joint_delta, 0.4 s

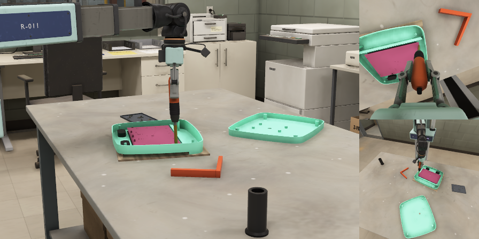R joints -17 91 100 100 -4 -95 -140, 666 168 188, -5 -8 -100, -39 -92 9, 30. Torso joints 675. Base. Camera 56 -1239 473, 40 89 -23, 91 -41 -1

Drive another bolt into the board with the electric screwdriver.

R501494501501501504499490 B500500500
